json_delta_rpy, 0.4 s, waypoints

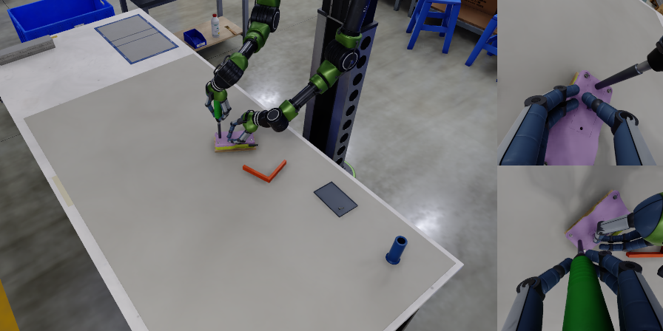R 555 -31 926, 0 2 -100, -39 92 2, 17, tips 0 -17 146, 12 16 146, -12 17 146. L 531 22 826, 58 -38 -72, -18 -92 35, 3, tips 0 11 145, 12 -9 146, -12 -9 146. Base. Camera 1246 1074 1995, -42 -55 -73, -79 61 0

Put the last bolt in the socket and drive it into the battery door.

{"right": {"position": {"x": -1.0, "y": -0.6, "z": 8.3}, "grip": 0.01, "thumb": {"thumb_x": 0.0, "thumb_y": 10.1, "thumb_z": -3.2}, "index": {"index_x": 0.0, "index_y": -5.5, "index_z": -2.2}, "middle": {"middle_x": 0.0, "middle_y": -12.2, "middle_z": -4.2}}, "left": {"position": {"x": -1.1, "y": 0.3, "z": -3.7}, "grip": 0.05, "thumb": {"thumb_x": 0.0, "thumb_y": -0.7, "thumb_z": 0.2}, "index": {"index_x": 0.0, "index_y": -0.1, "index_z": 0.0}, "middle": {"middle_x": 0.0, "middle_y": -5.9, "middle_z": 1.9}}, "base": {"forward": 0.0, "left": -0.1, "turn_left": 0.0}}
